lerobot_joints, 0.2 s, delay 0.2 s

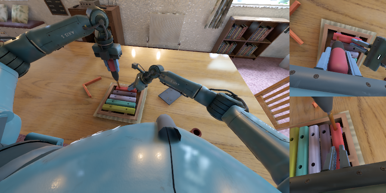R joints 61 4 -74 69 -96 52 -38, 483 174 54, 0 72 -70, 100 0 0, 10. L joints 86 49 -77 97 -92 100 -133, 483 247 185, 0 0 -100, 0 -100 0, 35. Torso joints 337. Base. Camera 102 13 497, 60 11 -80, 18 -98 0
{"right_j1.pos": 60.7, "right_j2.pos": 3.6, "right_j3.pos": -74.4, "right_j4.pos": 69.0, "right_j5.pos": -95.8, "right_j6.pos": 52.0, "right_j7.pos": -37.9, "right_grip.pos": 9, "left_j1.pos": 85.8, "left_j2.pos": 49.1, "left_j3.pos": -77.1, "left_j4.pos": 96.7, "left_j5.pos": -91.7, "left_j6.pos": 100.0, "left_j7.pos": -132.8, "left_grip.pos": 32, "t1.pos": 337.1, "forward.pos": 0.0, "left.pos": 0.0, "turn_left.pos": 0.0}

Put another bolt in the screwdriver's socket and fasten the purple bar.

{"right_j1.pos": 60.7, "right_j2.pos": 3.7, "right_j3.pos": -74.4, "right_j4.pos": 69.1, "right_j5.pos": -95.9, "right_j6.pos": 52.0, "right_j7.pos": -37.8, "right_grip.pos": 9, "left_j1.pos": 87.5, "left_j2.pos": 48.8, "left_j3.pos": -76.4, "left_j4.pos": 96.4, "left_j5.pos": -90.5, "left_j6.pos": 102.0, "left_j7.pos": -132.6, "left_grip.pos": 0, "t1.pos": 336.8, "forward.pos": 0.0, "left.pos": 0.0, "turn_left.pos": 0.0}
